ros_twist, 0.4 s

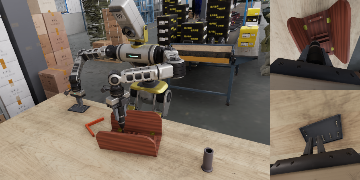R 325 -385 803, 0 1 -100, 6 -100 -1, 14. L 498 150 954, 0 0 -100, -97 23 0, 38. Base. Camera 1087 664 1462, -74 -52 -43, -53 84 -10

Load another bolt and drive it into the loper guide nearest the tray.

right_twist: {linear: {x: 0.000, y: 0.000, z: 0.000}, angular: {x: 0.00, y: 0.00, z: 0.00}}
right_gripper: {position: 0.014}
left_twist: {linear: {x: -0.003, y: 0.003, z: -0.010}, angular: {x: 0.00, y: 0.00, z: 0.00}}
left_gripper: {position: 0.000}
cmd_vel: {linear: {x: 0.000, y: 0.000}, angular: {z: 0.000}}
